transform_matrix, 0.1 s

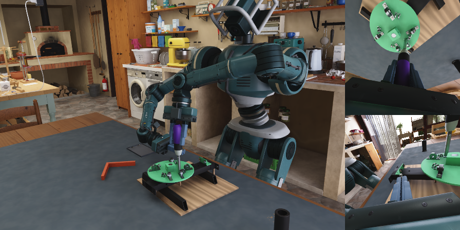R 363 -71 94, -26 95 -19, 96 26 0, 2. L 494 64 214, 32 15 -94, -41 91 0, 29. Base. Camera 1094 800 584, -60 -75 -28, -77 63 -5
right matrix: -0.050 0.965 -0.259 0.363 0.183 0.264 0.947 -0.071 0.982 0.000 -0.190 0.094; gripper: 0.002
left matrix: -0.855 -0.408 0.320 0.494 -0.381 0.913 0.146 0.064 -0.352 0.003 -0.936 0.214; gripper: 0.029
base: 0.000 0.000 0.000

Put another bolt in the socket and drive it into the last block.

right matrix: -0.049 0.965 -0.259 0.364 0.183 0.264 0.947 -0.071 0.982 -0.001 -0.190 0.094; gripper: 0.000
left matrix: -0.861 -0.398 0.317 0.494 -0.373 0.918 0.139 0.064 -0.346 0.001 -0.938 0.208; gripper: 0.000
